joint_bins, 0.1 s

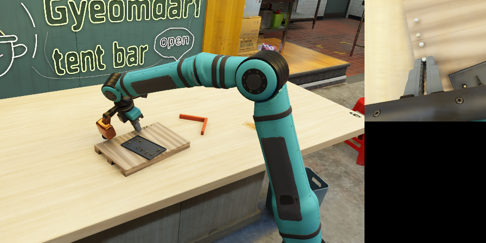R joints -21 19 95 -26 75 -66, 777 175 47, 6 -44 -90, -99 -11 -1, 6. Base. Camera -257 784 725, 68 -56 -47, -60 -80 7

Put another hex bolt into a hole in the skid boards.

128 128 128 128 128 128 0 128 128 128
